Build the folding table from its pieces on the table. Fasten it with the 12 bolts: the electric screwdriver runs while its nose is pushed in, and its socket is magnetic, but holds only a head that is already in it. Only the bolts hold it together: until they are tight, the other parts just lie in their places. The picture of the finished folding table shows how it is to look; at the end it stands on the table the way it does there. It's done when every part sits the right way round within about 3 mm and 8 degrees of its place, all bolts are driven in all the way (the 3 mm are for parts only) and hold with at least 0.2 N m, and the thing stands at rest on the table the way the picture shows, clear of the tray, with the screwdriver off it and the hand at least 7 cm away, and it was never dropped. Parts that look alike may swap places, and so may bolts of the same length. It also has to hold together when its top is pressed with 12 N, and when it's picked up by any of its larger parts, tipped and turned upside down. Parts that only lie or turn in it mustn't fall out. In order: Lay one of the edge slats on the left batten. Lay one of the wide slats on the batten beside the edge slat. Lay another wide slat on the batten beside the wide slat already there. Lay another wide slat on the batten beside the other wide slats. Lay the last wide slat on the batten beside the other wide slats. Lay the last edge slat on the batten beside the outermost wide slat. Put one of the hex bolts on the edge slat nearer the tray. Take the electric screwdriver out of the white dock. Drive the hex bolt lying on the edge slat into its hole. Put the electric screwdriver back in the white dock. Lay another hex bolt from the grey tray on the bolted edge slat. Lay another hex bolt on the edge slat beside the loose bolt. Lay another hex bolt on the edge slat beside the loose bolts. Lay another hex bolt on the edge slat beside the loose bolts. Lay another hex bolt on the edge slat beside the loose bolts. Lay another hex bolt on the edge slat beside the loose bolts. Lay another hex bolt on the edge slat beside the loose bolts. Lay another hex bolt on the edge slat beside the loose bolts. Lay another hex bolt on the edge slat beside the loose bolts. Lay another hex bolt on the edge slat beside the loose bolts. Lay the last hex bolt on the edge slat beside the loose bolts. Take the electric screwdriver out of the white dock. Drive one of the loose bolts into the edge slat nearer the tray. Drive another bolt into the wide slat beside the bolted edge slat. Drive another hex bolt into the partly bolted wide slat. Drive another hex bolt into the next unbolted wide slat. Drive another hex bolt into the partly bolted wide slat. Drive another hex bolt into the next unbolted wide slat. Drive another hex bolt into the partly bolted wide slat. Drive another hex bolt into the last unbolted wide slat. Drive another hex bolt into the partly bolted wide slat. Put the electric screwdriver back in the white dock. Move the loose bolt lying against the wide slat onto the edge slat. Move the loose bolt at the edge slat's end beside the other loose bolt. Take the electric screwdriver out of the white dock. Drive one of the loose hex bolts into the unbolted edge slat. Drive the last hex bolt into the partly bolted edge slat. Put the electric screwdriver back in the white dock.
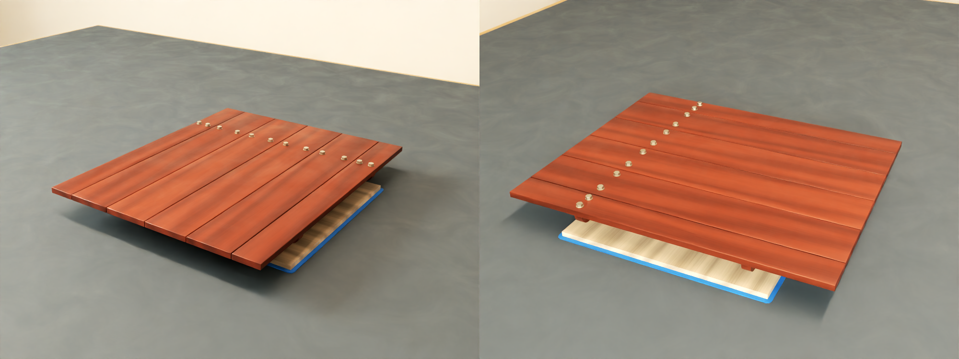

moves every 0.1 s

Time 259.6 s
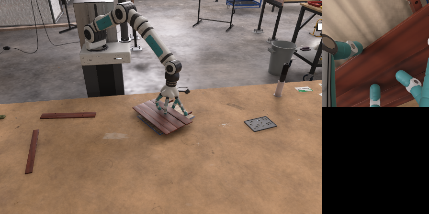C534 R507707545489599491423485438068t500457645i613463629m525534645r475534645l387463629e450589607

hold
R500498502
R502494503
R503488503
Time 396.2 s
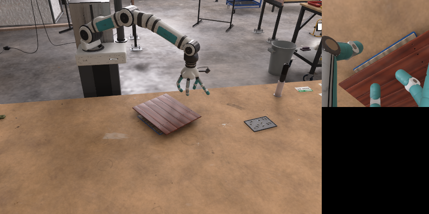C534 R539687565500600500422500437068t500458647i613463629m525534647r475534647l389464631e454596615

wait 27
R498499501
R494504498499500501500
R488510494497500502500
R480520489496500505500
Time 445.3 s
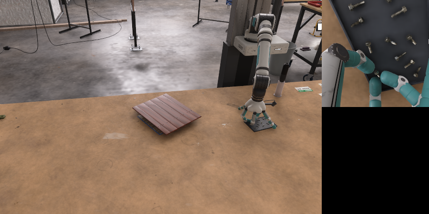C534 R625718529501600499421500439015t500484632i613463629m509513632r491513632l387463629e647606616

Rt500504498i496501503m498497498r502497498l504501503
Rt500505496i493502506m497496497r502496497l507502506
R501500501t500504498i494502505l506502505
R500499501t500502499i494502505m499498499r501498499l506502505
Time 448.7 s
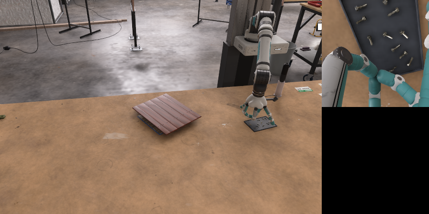C534 R625711529502600500421502439004t500491631i600467639m506508631r493508632l399467639e647603617

hold
hold
R500495501
R500487501
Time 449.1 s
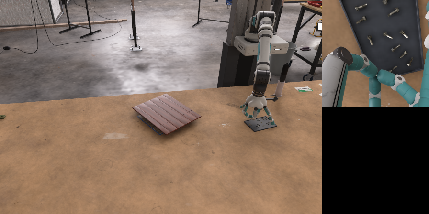C534 R625710529502600501421502439004t500491631i600467640m507508632r493509632l399467639e647603617

R495479503m497500499
R485474507500500501500
R472477511r503499498
R461486514499500501500
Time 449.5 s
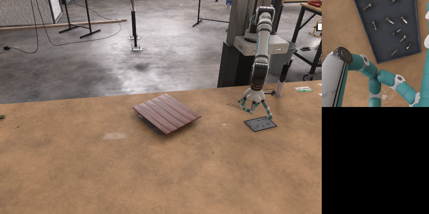C534 R619701531501600500421501439004t500491631i600467640m507508632r493509632l399467639e645597620

R454495516499500502500
R452498517498500502500
R452499518498500502500
R452500519
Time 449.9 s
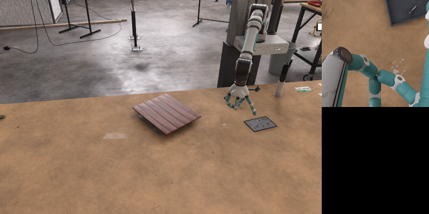C534 R599700538499600498421498439004t500491631i600467640m507508632r493509632l399467639e636595624

R451500519499499502500
R450500518499499502500
R450499518499500502500
R450499519498500503500
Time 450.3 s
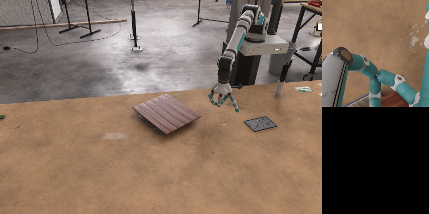C534 R577700545497600496421496439004t500491631i600467640m507508632r493509632l399467639e627597628

R452499520
R453499518499500502500
R453500517499500502500
R453500517498500503500m497500498
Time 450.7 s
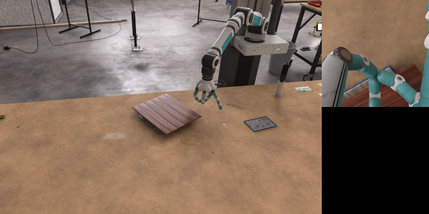C534 R556701552494600494422492439004t500491631i600467640m507508632r493509632l399467639e618602632

R453499518498500503500
R453498519498499503500
R457501518496499505500
R467506515493500509500
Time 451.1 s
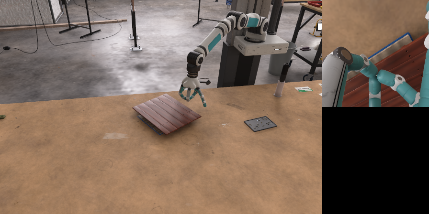C534 R536701559490599490423486438004t500491631i600467640m507508631r493508632l399467639e609608636

R480510510491501512500
R492511505490500513500
R500511502491500512500
R502508501493500510500
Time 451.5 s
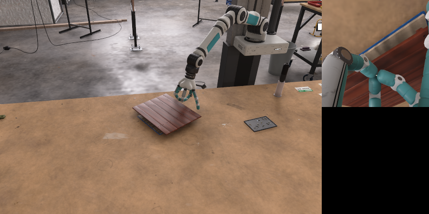C534 R530706562473594478426465442004t500491631i600467640m507508631r493508632l399467639e610599640

R502505500495500506500m496500499
Rt500500501
R501499501499500501500
Rr504499498
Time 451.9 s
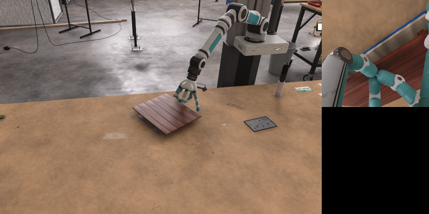C534 R530708561468591474428459444004t500491631i600467640m507508632r493509632l399467639e611597640

Rt500501499m496499498
hold
R501499501
Rt500501500
